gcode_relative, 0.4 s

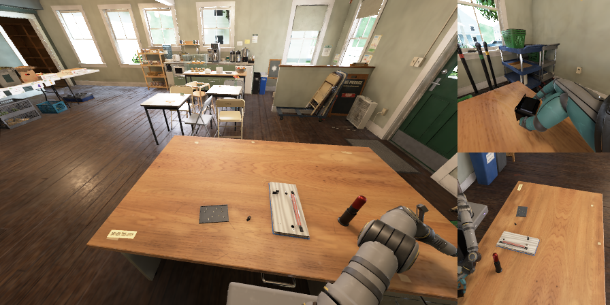R 384 -593 105, 33 -65 -69, -86 -50 6, 21, tips 12 16 105, 12 61 105, 5 37 53. Base. Camera 26 169 733, 80 11 -59, 13 -99 0

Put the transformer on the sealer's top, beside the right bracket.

G91 G1 X55.0 Y41.5 Z47.3 A3.8 B10.0 C12.4 S5.5
